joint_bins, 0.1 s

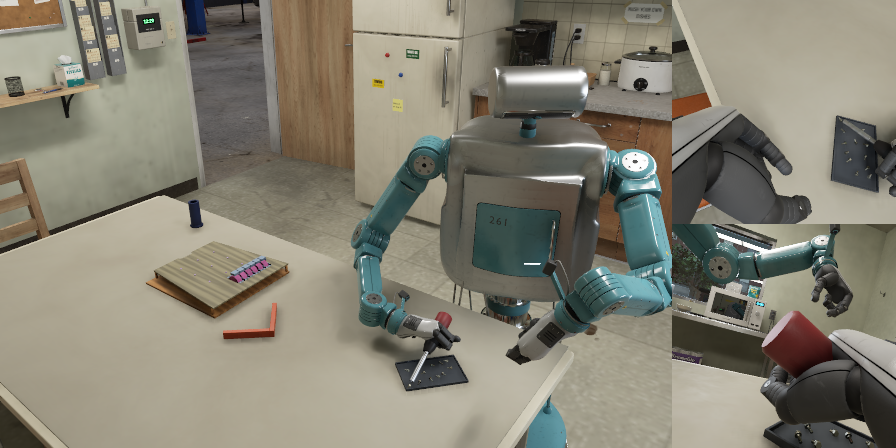R joints 4 33 -18 99 113 -54 -63, 369 -104 27, -10 75 -65, 56 58 59, 0, tips 35 64 102, 20 38 67, 5 38 66. L joints 65 13 -37 75 70 -99 35, 510 35 178, -66 -34 -68, -74 44 50, 14, tips 15 -26 124, 15 -68 125, 7 -44 74. Torso joints 267. Base. Camera 1510 19 899, -85 -31 -43, -33 94 -3

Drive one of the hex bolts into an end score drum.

126 126 128 130 125 134 129 0 128 128 128 128 128 128 128 128 128 128 128 128 128 128 128 128 38 128 128 128 128 128 128 128 128 128 128 128 128 128
